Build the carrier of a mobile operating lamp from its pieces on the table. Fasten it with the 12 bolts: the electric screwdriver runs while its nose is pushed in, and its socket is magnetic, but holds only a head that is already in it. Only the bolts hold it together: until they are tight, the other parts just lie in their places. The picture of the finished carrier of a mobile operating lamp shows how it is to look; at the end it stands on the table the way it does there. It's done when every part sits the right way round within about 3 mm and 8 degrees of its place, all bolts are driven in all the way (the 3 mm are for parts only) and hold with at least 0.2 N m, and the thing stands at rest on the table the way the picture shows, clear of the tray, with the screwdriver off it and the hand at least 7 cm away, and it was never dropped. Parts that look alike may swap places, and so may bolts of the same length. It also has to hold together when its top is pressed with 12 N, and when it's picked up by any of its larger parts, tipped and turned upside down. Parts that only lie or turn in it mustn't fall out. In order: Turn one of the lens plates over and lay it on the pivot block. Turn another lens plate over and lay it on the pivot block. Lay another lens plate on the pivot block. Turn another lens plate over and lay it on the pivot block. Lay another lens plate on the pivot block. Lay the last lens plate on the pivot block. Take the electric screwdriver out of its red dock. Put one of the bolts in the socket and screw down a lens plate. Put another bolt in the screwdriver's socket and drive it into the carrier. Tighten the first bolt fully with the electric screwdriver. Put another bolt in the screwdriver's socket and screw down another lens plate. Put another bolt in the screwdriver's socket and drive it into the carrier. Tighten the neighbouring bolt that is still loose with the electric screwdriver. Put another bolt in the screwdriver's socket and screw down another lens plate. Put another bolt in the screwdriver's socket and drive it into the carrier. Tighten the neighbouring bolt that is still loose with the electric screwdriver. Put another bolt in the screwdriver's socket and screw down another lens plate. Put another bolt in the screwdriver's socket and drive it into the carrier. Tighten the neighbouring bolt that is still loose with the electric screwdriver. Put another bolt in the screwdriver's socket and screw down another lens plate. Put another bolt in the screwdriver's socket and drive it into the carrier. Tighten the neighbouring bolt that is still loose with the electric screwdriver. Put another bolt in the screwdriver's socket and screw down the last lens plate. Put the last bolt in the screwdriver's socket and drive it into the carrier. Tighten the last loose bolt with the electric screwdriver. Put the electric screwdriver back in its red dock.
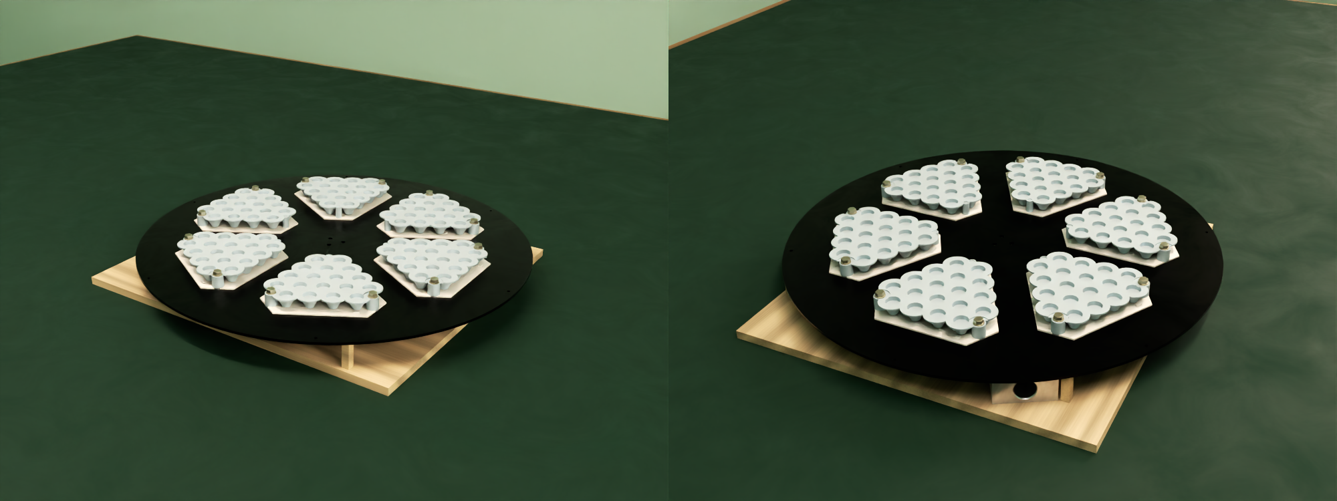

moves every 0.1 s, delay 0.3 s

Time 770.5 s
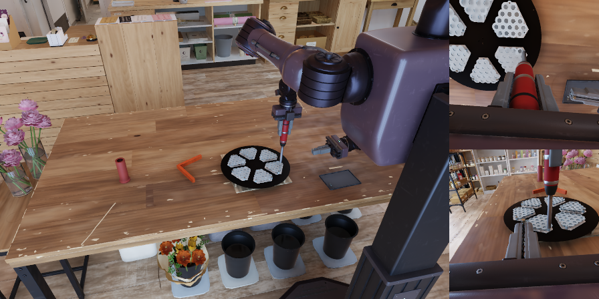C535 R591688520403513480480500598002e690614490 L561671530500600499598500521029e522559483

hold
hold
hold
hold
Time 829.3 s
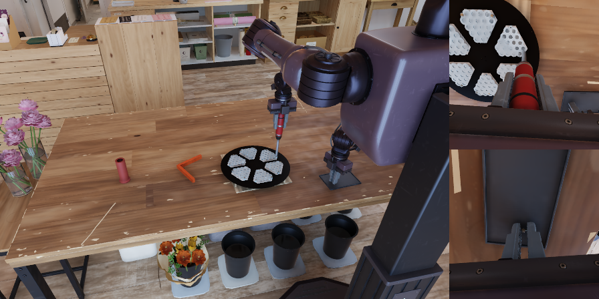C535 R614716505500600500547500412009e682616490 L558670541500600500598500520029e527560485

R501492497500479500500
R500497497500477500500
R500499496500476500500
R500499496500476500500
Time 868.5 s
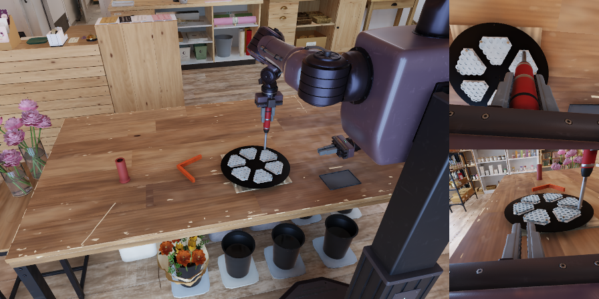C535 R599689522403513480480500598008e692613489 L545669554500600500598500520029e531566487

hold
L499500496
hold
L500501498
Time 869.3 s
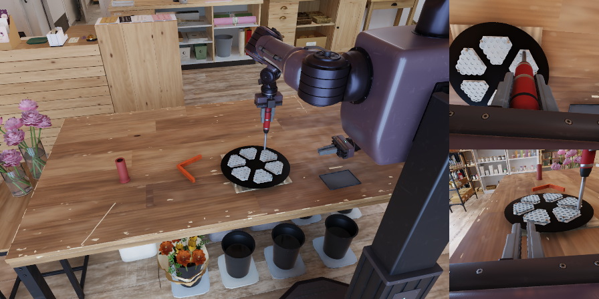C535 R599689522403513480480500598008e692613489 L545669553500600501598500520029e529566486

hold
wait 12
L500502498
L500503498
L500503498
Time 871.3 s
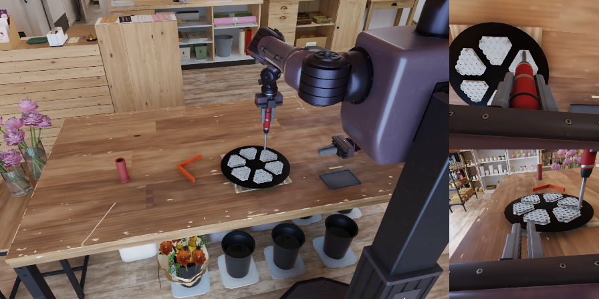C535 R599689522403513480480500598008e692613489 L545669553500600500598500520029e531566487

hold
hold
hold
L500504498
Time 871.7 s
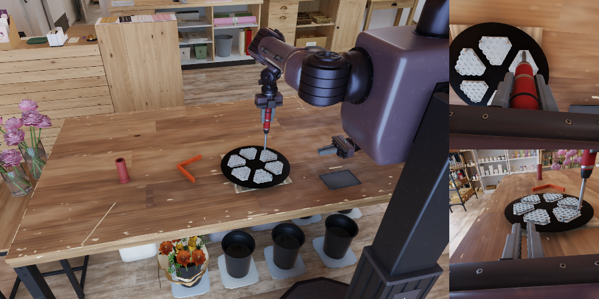C535 R599689522403513480480500598008e691613489 L545670553500600500598500520029e531567487

hold
hold
hold
hold
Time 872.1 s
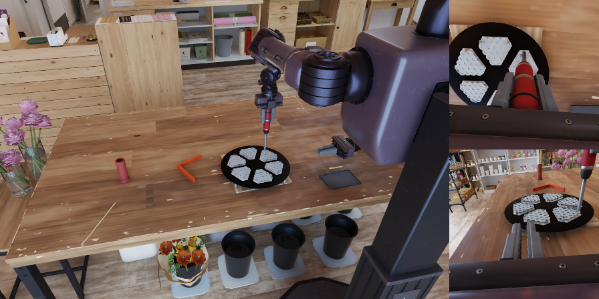C535 R599689522403513480480500598008e691613489 L545670553500600500598500521029e532567487

hold
hold
hold
hold
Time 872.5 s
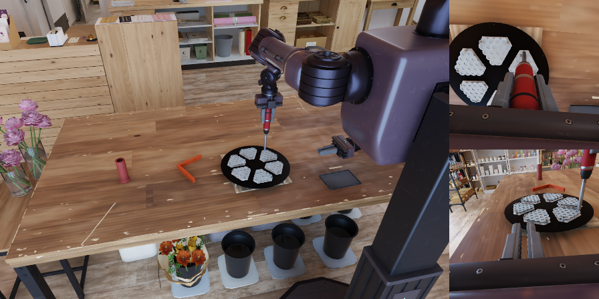C535 R599689522403513480480500598008e691613489 L545670554500600500598500520029e532567487

hold
L499503498
hold
L500503497
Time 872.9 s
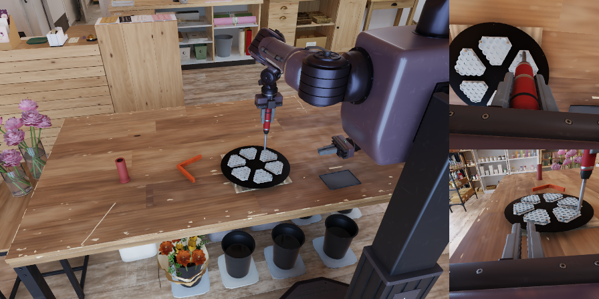C535 R599689522403513480480500598008e691613489 L545670554500600500598500520029e532567487

hold
hold
L500503498
hold
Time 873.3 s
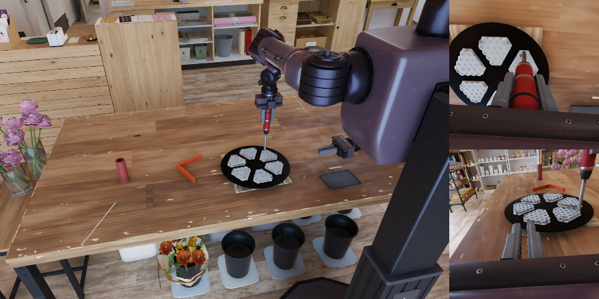C535 R599689522403513480480500598008e691613489 L545670553500600500598500520029e531567487

L500503498
L500503498
hold
L500504498
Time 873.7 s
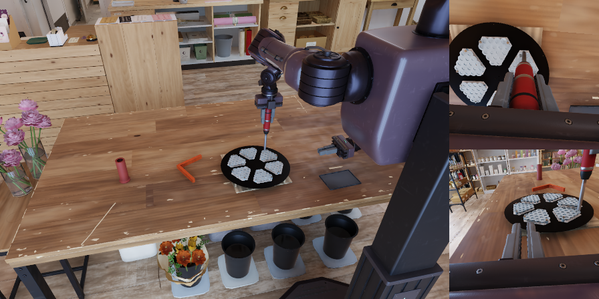C535 R599689522403513480480500598008e691613489 L545671553500600500598500520029e532567487

hold
hold
hold
hold
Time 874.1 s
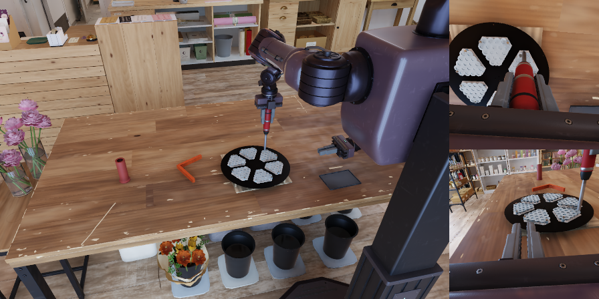C535 R599689522403513480480500598008e691613489 L545671554500600500598500521029e532568487

hold
L500504498
hold
hold
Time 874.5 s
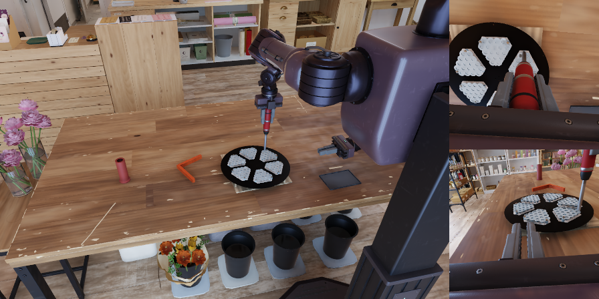C535 R599689522403513480480500598008e691613489 L545671554500600500598500520029e532568487

hold
hold
hold
hold
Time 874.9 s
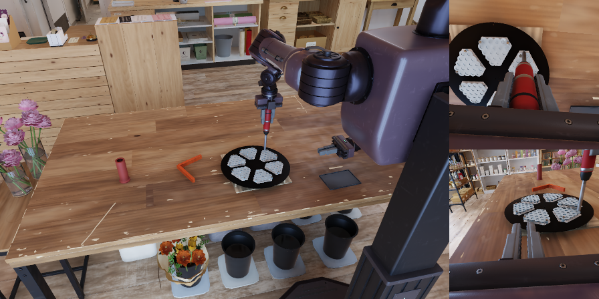C535 R599689522403513480480500598008e691613489 L545671554500600500598500520029e532568487

hold
L499503498
hold
L499504498
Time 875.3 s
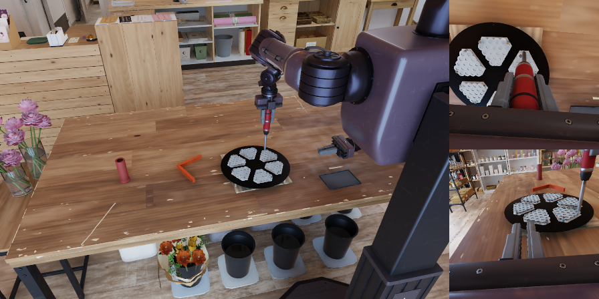C535 R599689522403513480480500598008e691613489 L545671554500600500598500520029e532568487

hold
hold
hold
hold
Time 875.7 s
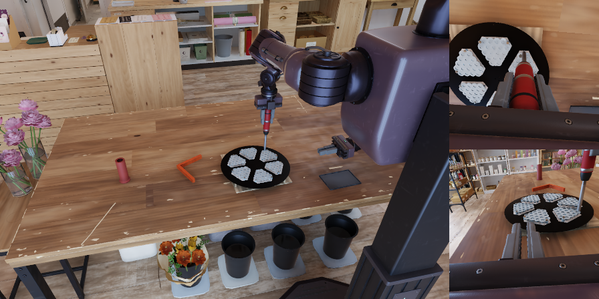C535 R599689522403513480480500598008e691613489 L545671554500600500598500521029e532568487

hold
hold
hold
hold
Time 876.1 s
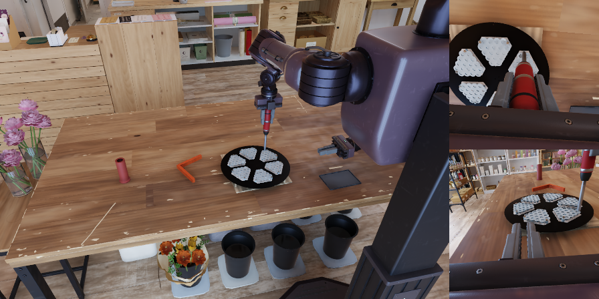C535 R599689522403513480480500598008e691613489 L545671554500600500598500521029e532568487

hold
hold
hold
hold
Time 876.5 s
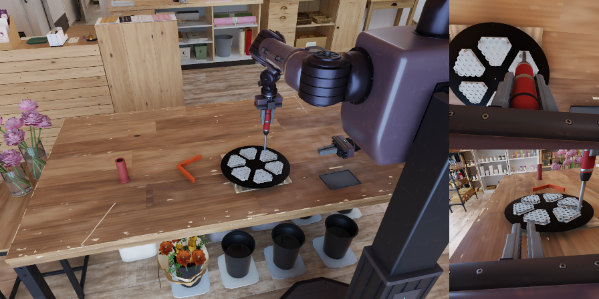C535 R599689522403513480480500598008e691613489 L545671554500600500598500520029e532568487

hold
hold
hold
L499500498500498500500
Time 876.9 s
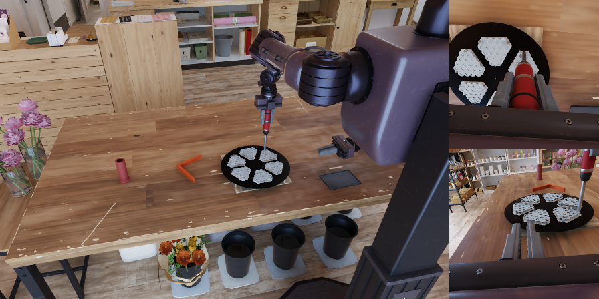C535 R599689522403513480480500598008e691613489 L545671554500600500598500520029e532568487

L499497498500495500500
L499497498
L499497498
L499496498
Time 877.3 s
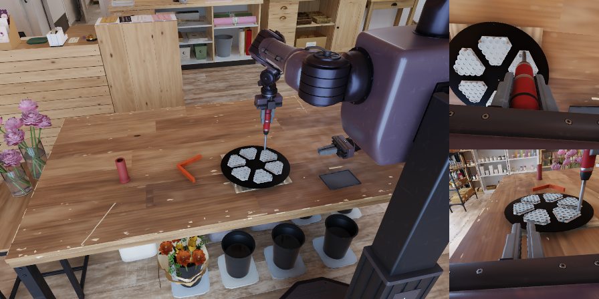C535 R599689522403513480480500598008e691613489 L545671554500600500598500522029e532568487

L499495498
R500499498 L500494498
L500493497
L500495497
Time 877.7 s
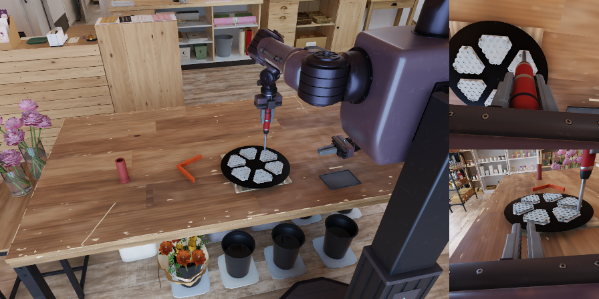C535 R598689522403513480480500598008e692613489 L545671554501600500597500525029e531567486

L499498498500499500500
hold
L500499498
hold
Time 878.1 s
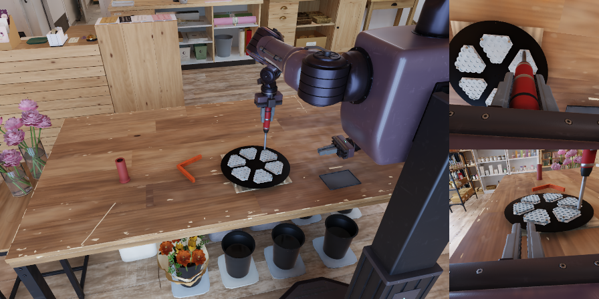C535 R599689522403513480480500598008e692613489 L545669553500600500597500525029e530566486

hold
hold
hold
hold
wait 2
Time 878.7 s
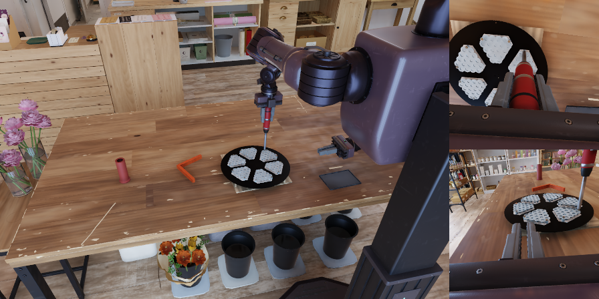C535 R599689522403513480480500598008e692613489 L545669554500600500597500525029e531566486

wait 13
L501492497
L503484495
L510484488500501500500
L519490480500503500500
L523495476500503500500
L522497477500503500500
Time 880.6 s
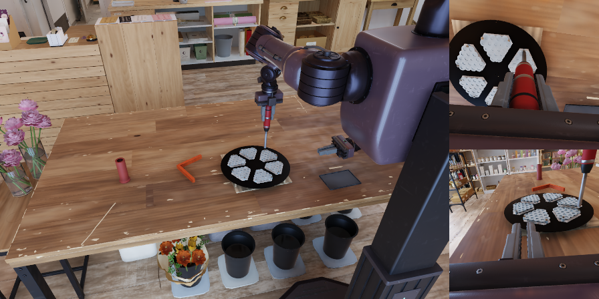C535 R598689522403513480480500598008e692613489 L546666553500600500597500526029e529564486

L516502482
L509506488500501500500
L504506493
hold
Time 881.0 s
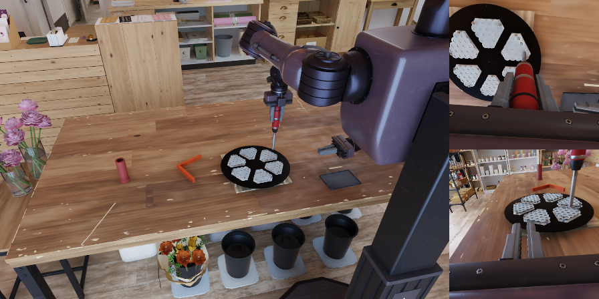C535 R599689522403513480480500598008e692613489 L554663545500600500598500522029e524561484

hold
hold
hold
hold
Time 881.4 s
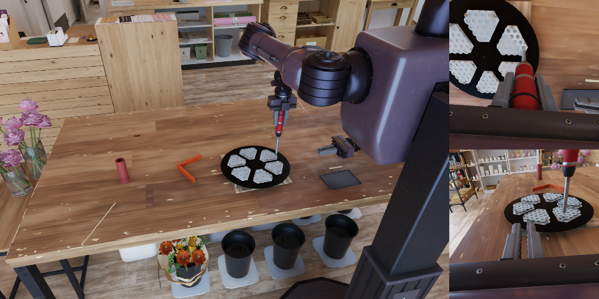C535 R599689522403513480480500598008e692613489 L557666541500600500598500520029e524562484

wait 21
L500501498
L500505498
L500505498
L501504499
L501502498
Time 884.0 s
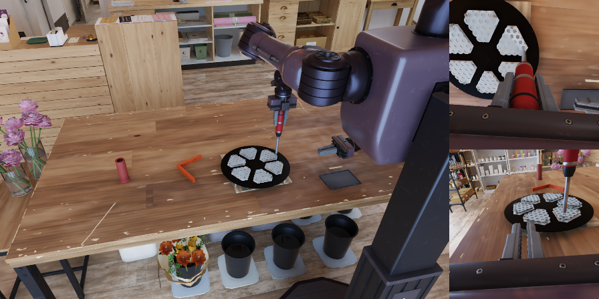C535 R599689522403513480480500598008e692613489 L557666541500600500598500520029e524562484

L500501498
L499501498
L499501498
L499502498
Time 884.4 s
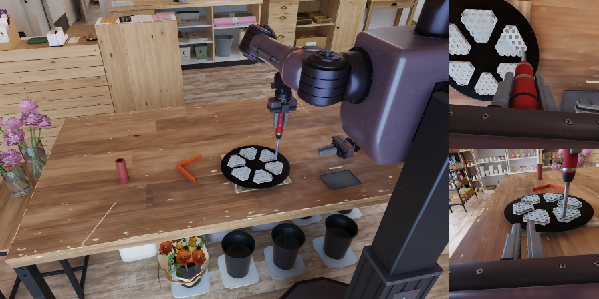C535 R599689522403513480480500598008e692613489 L558669541500600500598500520029e524564484

L500504499
L500505499
L499505498
hold
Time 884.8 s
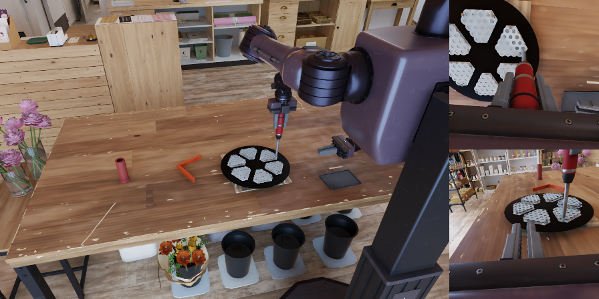C535 R599689522403513480480500598008e691613489 L558669541500600500598500520029e524564484

L500503497
L500503498
hold
L499503498
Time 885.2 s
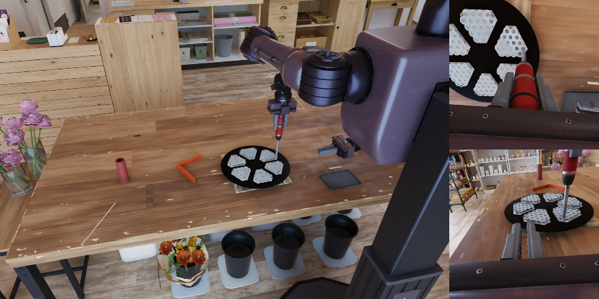C535 R599689522403513480480500598008e691613489 L558670541500600500598500520029e525565484

hold
hold
L500503498
hold
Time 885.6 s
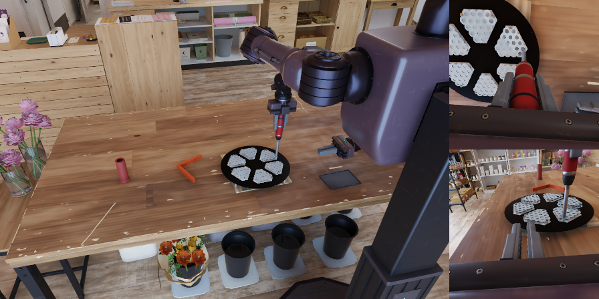C535 R599689522403513480480500598008e691613489 L558671541500600500598500520029e525565484

hold
hold
hold
hold
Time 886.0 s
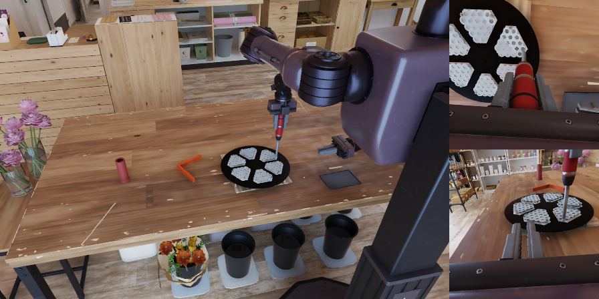C535 R599689522403513480480500598008e691613489 L558671541500600500598500520029e525565484

hold
L499503498
L499504498
hold
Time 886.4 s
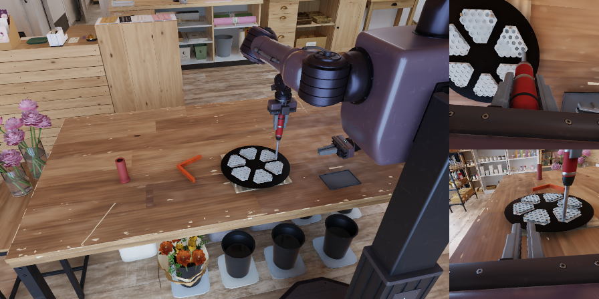C535 R599689522403513480480500598008e691613489 L558671541499600500598500520029e525565484

hold
hold
hold
L500504498
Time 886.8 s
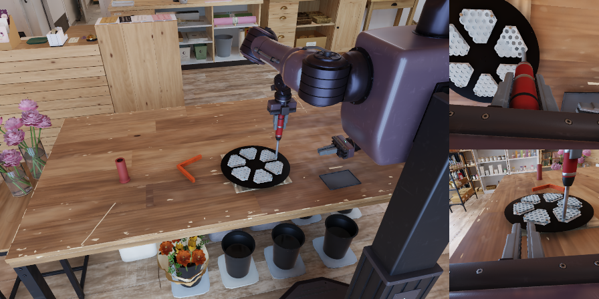C535 R599689522403513480480500598008e691613489 L558671541500600500598500520029e525565484

hold
hold
hold
hold
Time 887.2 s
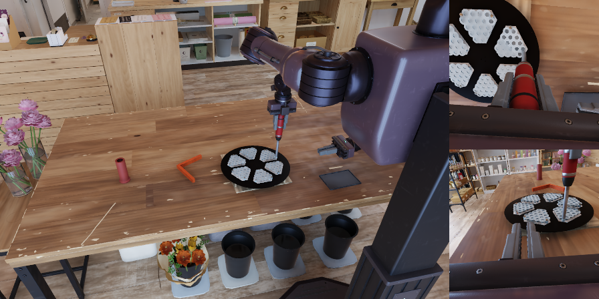C535 R599689522403513480480500598008e691613489 L558671541500600500598500521029e525565484

hold
hold
L500504498
hold
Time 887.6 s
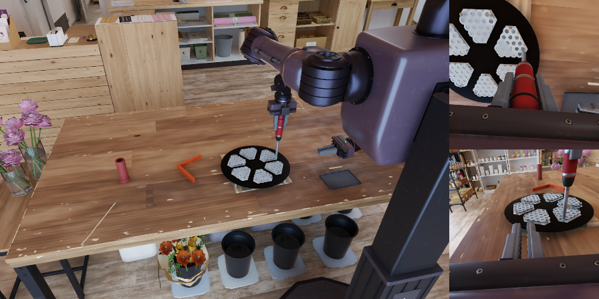C535 R599689522403513480480500598008e691613489 L558671541500600500598500521029e525565484

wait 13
L500502497500499499500
L499499497500496499500
L500498497500495500500
L500498497
L500498498
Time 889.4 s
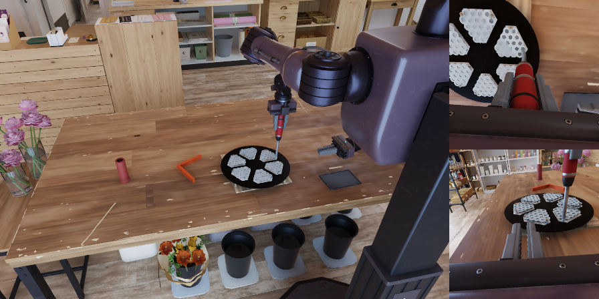C535 R599689522403513480480500598008e691613489 L558671541500600500598500521029e525565484

L500496498
L500495498
L499493498
L499494498
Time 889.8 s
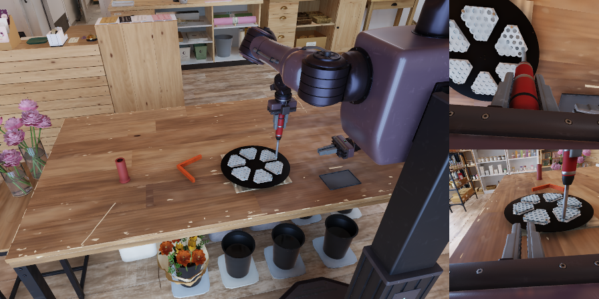C535 R599689522403513480480500598008e692613489 L558671541500600500597500525029e525565484

hold
L500498499
hold
hold
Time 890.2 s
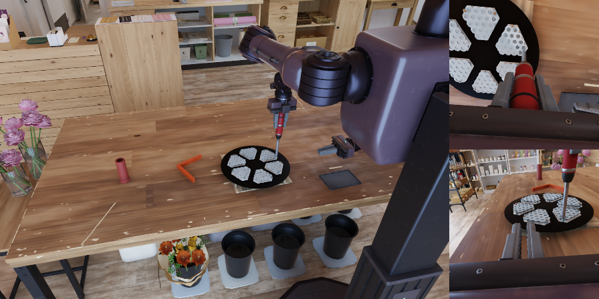C535 R599689522403513480480500598008e692613489 L558669541500600500597500525029e524564484

hold
hold
hold
hold
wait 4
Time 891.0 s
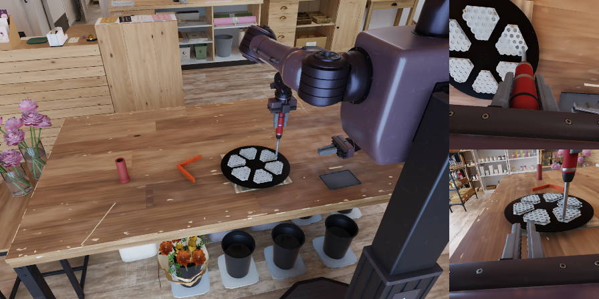C535 R599689522403513480480500598008e692613489 L558669541500600500597500525029e524564484

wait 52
R500499499500500500540
R502496498495501498540 L498492497
R505493497487502494540 L494483496
R509488497478504491540 L482479494
R511485496471505489540 L469482492500501500500
R512483496468507487540 L460486492e479488487
R512482496467508486540 L455487492
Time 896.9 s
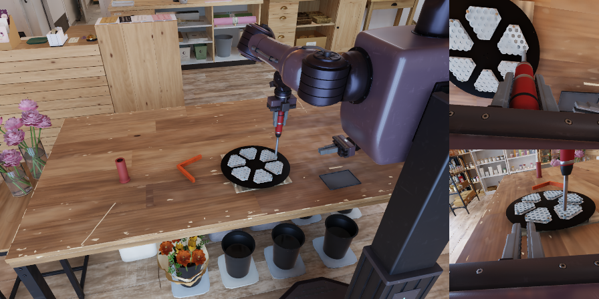C535 R599688522403514480481507598008e694611489 L557667541500600500597500525029e522562483

R514481496466509486540 L455488493500501500500
R515481496466510486529 L455490493
R515482497466511487500 L455489494500501500500
R515483497467512487500 L455487494
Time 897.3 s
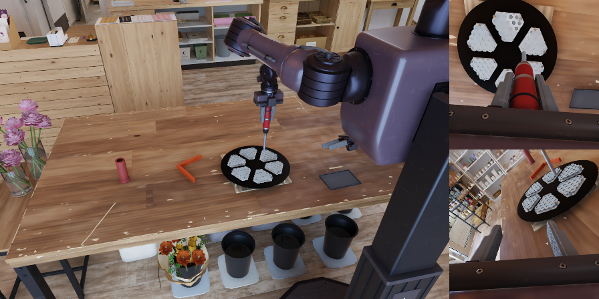C535 R605681520405524481498557582071e706604488 L540659538500600500597500525029e512557476

R515484496467512487500 L455486493
R515484495467513487500 L455487492500501500500
R515483495467515486500 L455487491
R515482495468516487500 L455486490
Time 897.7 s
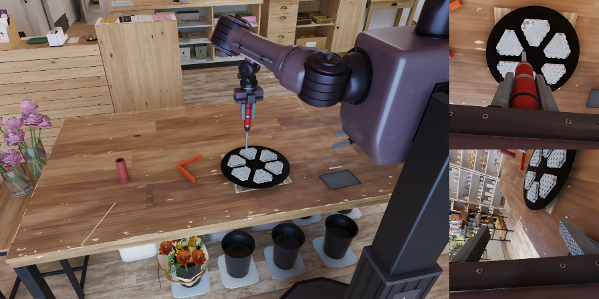C535 R612673520408535482525588541100e715597484 L520655536500600500597500523029e503554469

R516481496468516487500 L455485490500501501500
R516482497469517487500e510485495 L456484491
R516483498470518487500 L460486492
R516483498469519487500 L464488492500501500500
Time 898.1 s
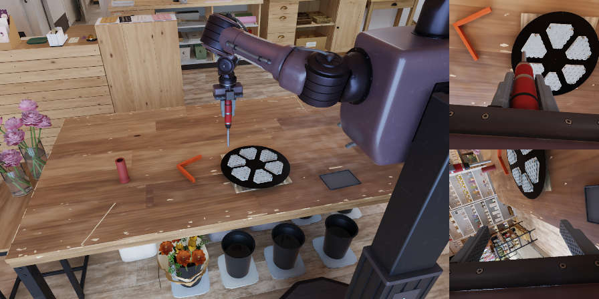C535 R618667518412543482545589493100e722591479 L502650533500600500598500522029e497552462

R516483497470520488500 L471491493
R516483497471521488500 L479492495
R515483496472521488500 L488495496
R513484497475520489500
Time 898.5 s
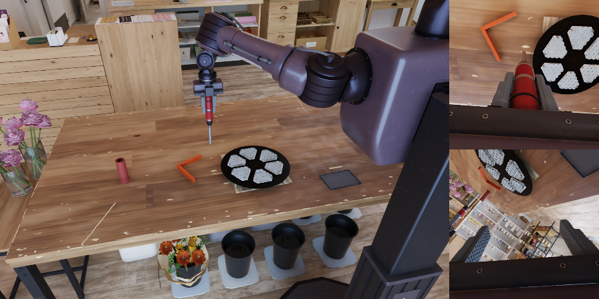C535 R625659517417553483552563442100e727585475 L483644529500600500598500521029e495550459

R511488497480516491500
R509492498486511494500
R504495499492506497500
hold
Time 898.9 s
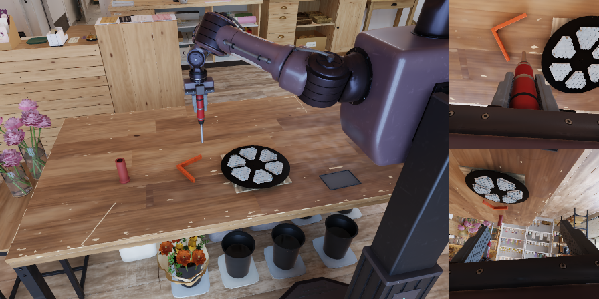C535 R632651516423562484531515406100e731579471 L475642528500600500598500520029e495550459

hold
R501500498500500500500
hold
hold
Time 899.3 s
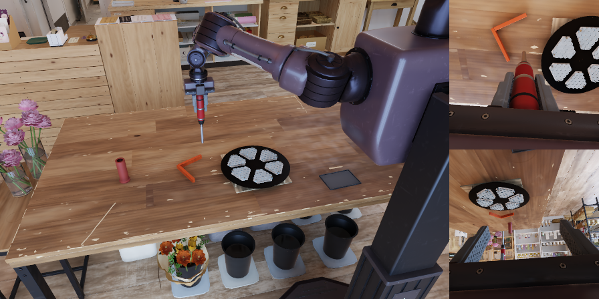C535 R634649516425564484521500402100e732578470 L475642528500600500598500520029e495550459

hold
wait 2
B500504500
L501498498 B500511500
B500520500
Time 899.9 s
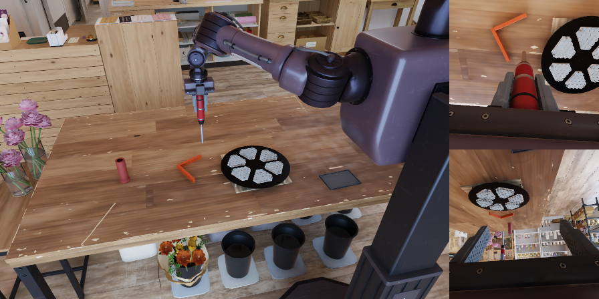C535 R635649516425564484521500402100e732578470 L475642528500600500598500520029e495550459

B500529500
R495498498 B500538499
B501545499
B501550500
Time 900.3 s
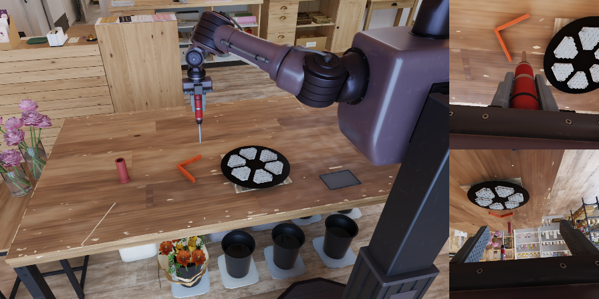C535 R631650515425564484521500402100e727578469 L472642527499600499598501520029e491550458

B500554500
B500557499
B500559499
B500560500
